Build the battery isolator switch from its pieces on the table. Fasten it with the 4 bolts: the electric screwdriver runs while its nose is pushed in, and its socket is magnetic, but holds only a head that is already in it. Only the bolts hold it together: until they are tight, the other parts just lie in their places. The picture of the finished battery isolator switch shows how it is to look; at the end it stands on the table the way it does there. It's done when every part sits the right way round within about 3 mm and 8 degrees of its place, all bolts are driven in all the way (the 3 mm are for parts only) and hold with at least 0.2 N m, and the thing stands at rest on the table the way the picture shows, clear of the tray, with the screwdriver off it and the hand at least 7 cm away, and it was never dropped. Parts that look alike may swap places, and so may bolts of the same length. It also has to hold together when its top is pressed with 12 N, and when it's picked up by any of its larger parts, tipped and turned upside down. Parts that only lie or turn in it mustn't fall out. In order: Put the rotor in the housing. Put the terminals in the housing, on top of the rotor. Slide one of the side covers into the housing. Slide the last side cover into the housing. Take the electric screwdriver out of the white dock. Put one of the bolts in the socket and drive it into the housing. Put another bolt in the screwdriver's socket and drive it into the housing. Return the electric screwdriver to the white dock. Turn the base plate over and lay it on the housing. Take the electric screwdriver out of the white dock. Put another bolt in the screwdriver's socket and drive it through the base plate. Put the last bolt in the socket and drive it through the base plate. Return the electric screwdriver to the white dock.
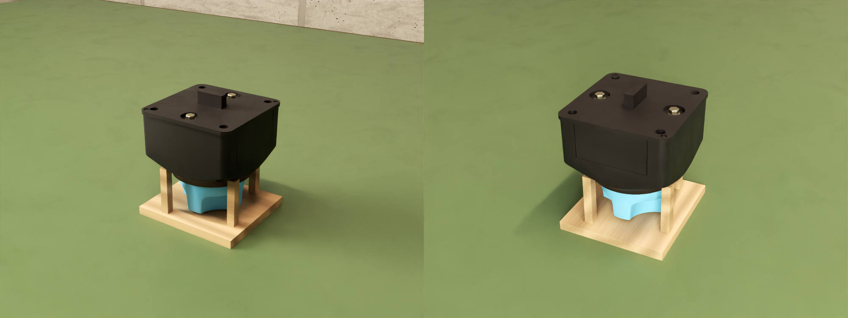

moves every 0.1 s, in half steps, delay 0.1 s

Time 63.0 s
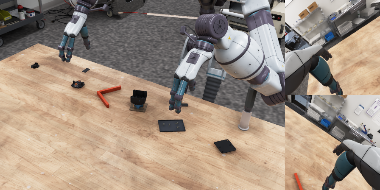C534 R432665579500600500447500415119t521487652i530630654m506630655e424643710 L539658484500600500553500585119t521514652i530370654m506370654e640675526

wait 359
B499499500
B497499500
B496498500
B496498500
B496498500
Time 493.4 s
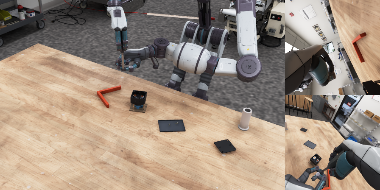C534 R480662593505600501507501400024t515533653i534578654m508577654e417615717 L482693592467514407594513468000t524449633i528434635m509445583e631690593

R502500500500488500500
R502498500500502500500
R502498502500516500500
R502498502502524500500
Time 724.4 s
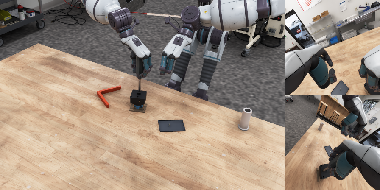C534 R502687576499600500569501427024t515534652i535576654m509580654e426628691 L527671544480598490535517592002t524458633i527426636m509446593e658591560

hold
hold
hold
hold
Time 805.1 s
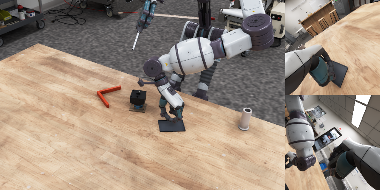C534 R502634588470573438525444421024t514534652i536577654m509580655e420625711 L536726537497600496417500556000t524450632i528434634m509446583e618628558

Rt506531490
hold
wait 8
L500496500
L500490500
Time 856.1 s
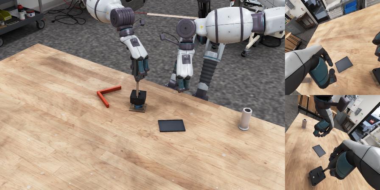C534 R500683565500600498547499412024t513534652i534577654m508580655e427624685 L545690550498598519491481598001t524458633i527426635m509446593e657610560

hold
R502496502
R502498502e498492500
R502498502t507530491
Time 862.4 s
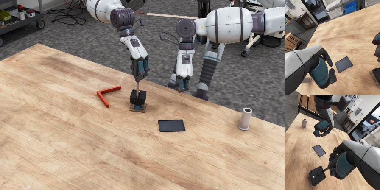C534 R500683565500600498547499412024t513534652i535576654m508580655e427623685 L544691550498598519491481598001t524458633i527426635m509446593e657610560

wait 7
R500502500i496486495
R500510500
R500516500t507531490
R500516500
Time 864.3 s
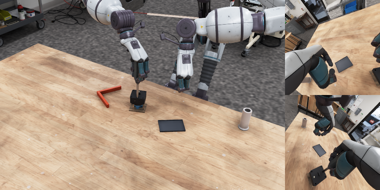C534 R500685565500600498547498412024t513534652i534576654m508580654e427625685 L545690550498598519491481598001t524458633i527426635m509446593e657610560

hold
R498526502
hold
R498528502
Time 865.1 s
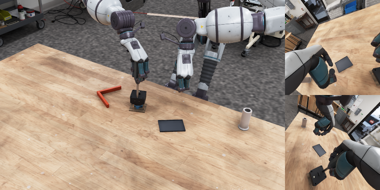C534 R500686565500600497547498412024t514534652i534577654m508579654e427625685 L545690550498598519491481598001t524458633i527426635m509446593e657610560

R498534502
R496534502
R496534502
hold
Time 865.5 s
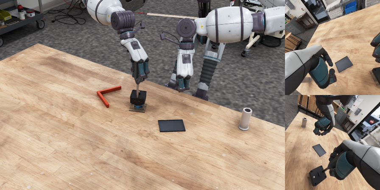C534 R500686565499600497547498412024t514534652i534577654m508579654e427625685 L545690551498598519491481598001t524458633i527426635m509446593e657610560

hold
hold
hold
hold
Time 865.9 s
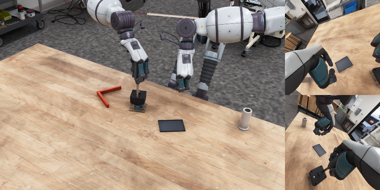C534 R500686565500600497547498412024t514534652i534577654m508579654e427626685 L545690551498598519491481598001t524458633i527426635m509446593e657610560

hold
hold
hold
R498532502
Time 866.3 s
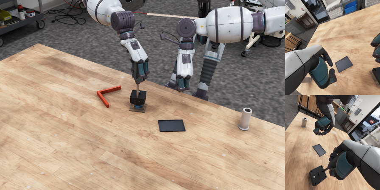C534 R500686565500600497547498412024t514534652i534577654m508579654e427626685 L545690550498598519491481598001t524458633i527426635m509446593e657610560

hold
hold
hold
hold
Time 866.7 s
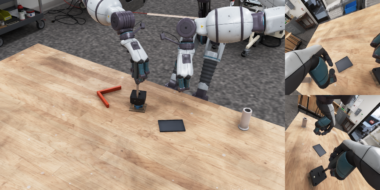C534 R500686565500600497548498412023t510534651i534575653m508580654e427626685 L545690550498598519491481598001t524458633i527426635m509446593e657610560

hold
hold
hold
hold
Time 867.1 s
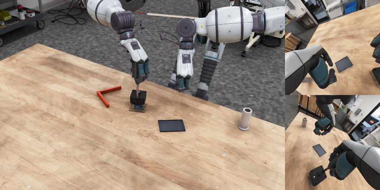C534 R500686565500600497547498412024t513534652i534576654m508580654e427626685 L545690550498598519491481598001t524458633i527426635m509446593e657610560

hold
hold
hold
R496530502
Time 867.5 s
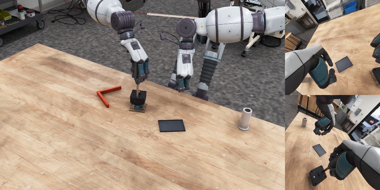C534 R500686565500600497547498412024t513534652i534576654m508579654e427626685 L545690550498598519491481598001t524458633i527426635m509446593e657610560

R496526502
R498520502
R498512502
R498504504498500500500
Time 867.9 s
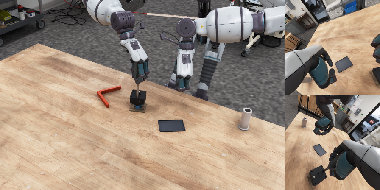C534 R500686565500600497547498412024t514534652i534577654m508580654e427626685 L545690550498598519491481598001t524458633i527426635m509446593e657610560

R498500512492500500500t510532490
R500500522484500502500e487504536 L500500500
R503504528478500504500
R505508532474500505500
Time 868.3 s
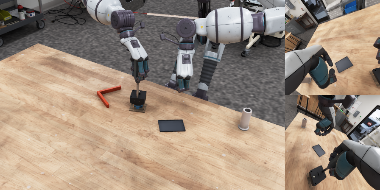C534 R500685566499600494547495412025t515534652i534577654m508579654e426626689 L545690550498598519491481598001t524458633i527426635m509446593e657610560

R505510534472500505500t507532490
R507512534472500505500m500485494
R507514534472500505500
R507514530474500505500
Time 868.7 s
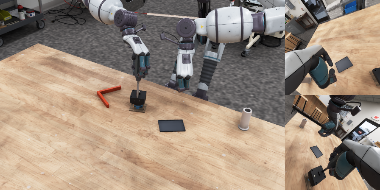C534 R500686571496597475548480414025t517534652i534578654m508579654e423632701 L545690550498598519491481598001t524458633i527426635m509446593e657610560

R505512524478500504500t506532490
R504504518484500502500
R502492510490500502500
R502482504e498492506
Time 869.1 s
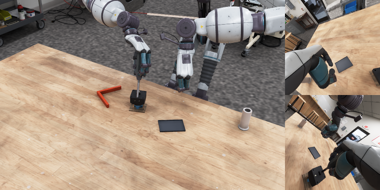C534 R501687577493591458548467419025t516534653i534578654m508579654e423640711 L545690550498598519491481598001t524458633i527426635m509446593e657610560

R502480500t505532490
R502486500
R500496502
hold
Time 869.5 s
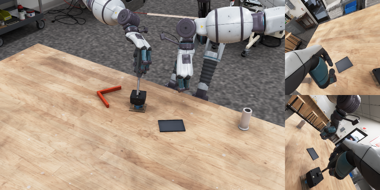C534 R502684577492590456549465420025t516534653i534578654m508579654e423638712 L545690550498598519491481598001t524458633i527426635m509446593e657609560

hold
Rt505532489
hold
Rt504532489
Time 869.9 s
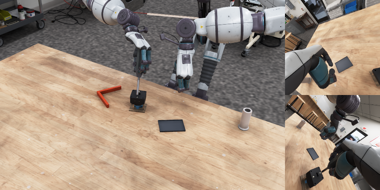C534 R501684577492590457549465420025t516534653i534578654m508579654e423638712 L544690550498598519491481598001t524458633i527426635m509446593e657609560

hold
hold
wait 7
Rt504532489
hold
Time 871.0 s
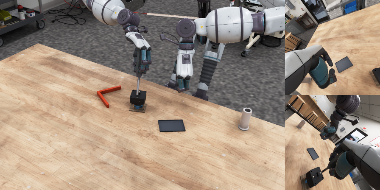C534 R501684577492590457549465420025t515534652i534578654m508580654e423638712 L545690550498598519491481598001t524458633i527426635m509446593e657609560

hold
Ri497485495
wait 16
Rt504532489
hold
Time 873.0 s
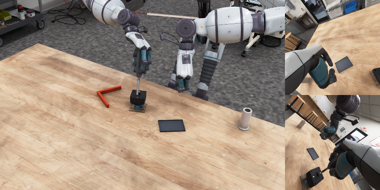C534 R501684577492590457549465420024t514534652i534577654m508580655e423638712 L545690550498598519491481598001t524458633i527426635m509446593e657609560

hold
Ri498486495
hold
Rm500484493
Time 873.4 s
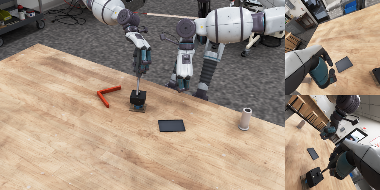C534 R501684577492590457549465420024t514534652i534577654m508580655e423638712 L545690550498598519491481598001t524458633i527426635m509446593e657609560

hold
Rt505531490
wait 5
Rt506532490
hold
hold
hold
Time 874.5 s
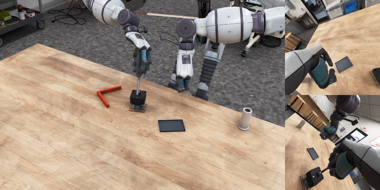C534 R501684577492590457549465420024t514534652i535577654m509580655e423638712 L545690550498598519491481598001t524458633i527426635m509446593e657609560

hold
hold
hold
hold
hold
hold
Rt507532490
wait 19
Rt507532489
hold
hold
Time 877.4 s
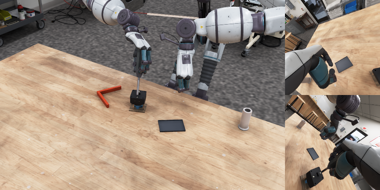C534 R501684577492590457549465420024t514534652i535577654m509580655e423638712 L545690550498598519491481598001t524458633i527426635m509446593e657609560

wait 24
Rm499483493
hold
hold
hold
hold
hold
hold
hold
hold
hold
Ri496486496
hold
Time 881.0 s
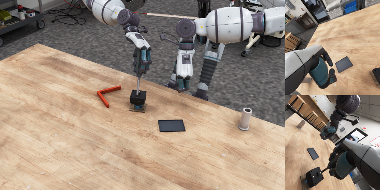C534 R501684577492590457549465420024t515534652i535577654m508580655e423638712 L545690550498598519491481598001t524458633i527426635m509446593e657609560

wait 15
Rt506532490
hold
Rt506532489
Ri497486495
hold
hold
hold
hold
Rt505532489
hold
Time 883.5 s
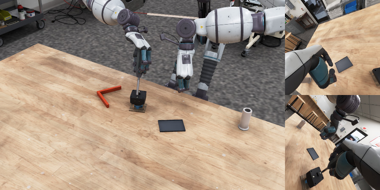C534 R501684577492590457549465420024t515534652i534577655m508580655e423638712 L545690550498598519491481598001t524458633i527426635m509446593e657609560

hold
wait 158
R500492502 L500496498
R502484502 L502490496500502500500
R508474498 L506480486498508500500
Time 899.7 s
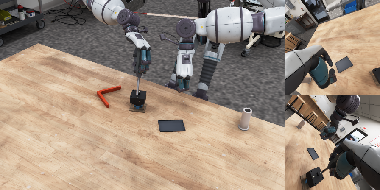C534 R501684577492590457549465420024t514534652i534577655m508580655e423638712 L545690550498598519491481598001t524458633i527426635m509446593e657609560

R520468492502498500500 L511472472498518502500
R536466485504498500500 L519464452496528502500
R554468481506498500500 L527458437496536504500
R577476474508496500500e518494420 L530456423494544504500e564476523
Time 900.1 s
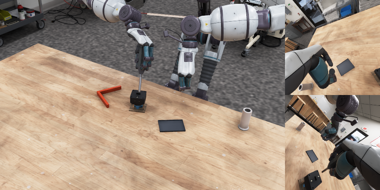C534 R505678575493590458549466420024t514534652i534577655m508580655e423636708 L546685544500598517502483598001t524458633i527426635m509446593e662607561

R593482468510494500500 L532456413494550506500
R603488464512494500500 L532456409494552506500
R605490468512494500500e542500395 L534458411494552506500
R601488468510494500500 L532456413492550506500
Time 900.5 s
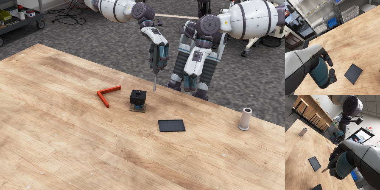C534 R520675570494593463552471419024t514534652i534577655m508580655e429636689 L552677530502599514531486594001t524458633i527426635m509446593e674603566

R595488470508494498500e546492405 L532458413492550506500
R595490468510494498500 L534462413494550506500e526492513
R599488464510492500500 L536460411494552506500
R601488460510492500500 L536456409492552508500
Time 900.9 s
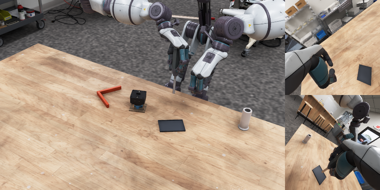C534 R544674563497596471555477420024t514534652i534577655m508580655e438635669 L559668510504600508567492574001t524458633i527426635m509446593e681601569

R601494462510494500500 L536464413492550506500
R601490462510494498500t506531490 L532462419494546506500
R603484466510494498500e576486416 L527462431494540504500
R603486466510494500500 L521472452496530502500e478498488
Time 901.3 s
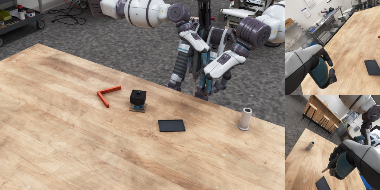C534 R562672556498597477559483421024t514534652i534577655m508580655e453634650 L566661493502600503587497550001t524458633i527426635m509446593e680602568

R603488466510494500500 L513482470496520502500
R601488466508494498500 L508490484498510502500
R599488468508494498500e585486440
R599488468508494500500
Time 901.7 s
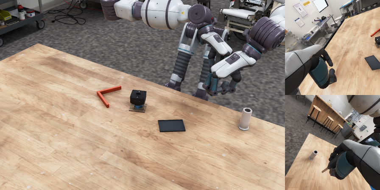C534 R586670548500599486562489423024t514534652i534577655m508580655e471631634 L570655484499600500595501531001t524458633i527426635m509446593e677602567

R599484466508492500500e589450442
R599488466508494498500e587444448
R593490466508494498500
R577504474508496498500
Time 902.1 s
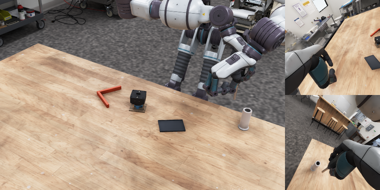C534 R607668541500600493566494425024t514534652i534577655m508580655e490622622 L570655483499600500595501531001t524458633i527426635m509446593e677602567

R558510481504496498500
R534518487502498498500e536506489
R516522494
R504520498m500483492
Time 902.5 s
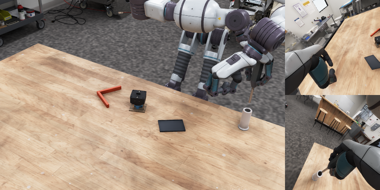C534 R619670537501600498568498427024t514534652i534577655m508580655e503622617 L570656483499600500595500531001t524458633i527426635m509446593e677602567

R498516500
hold
hold
hold
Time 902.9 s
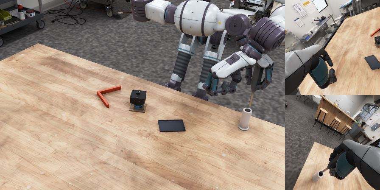C534 R620674537502600498568497427024t514534652i534577655m509580655e504624618 L570655483500600500595500531001t524458633i527426635m509446593e677602567

R500498502
hold
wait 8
Rt507531490
hold
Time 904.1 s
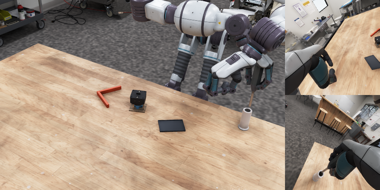C534 R620674537502600498568497427024t514534652i534577655m509580655e504624618 L570656483500600500595500531001t524458633i527426635m509446593e677602567

hold
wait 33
R500498500
R498502500
R496508500500500502500
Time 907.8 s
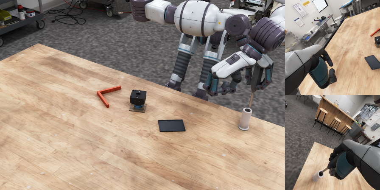C534 R620675537502600498568497427024t514534652i534577655m509580655e504624618 L570656483499600500595500531001t524458633i527426635m509446593e677602567

R496516500498500502500
R496526500
R496540500
R496550500
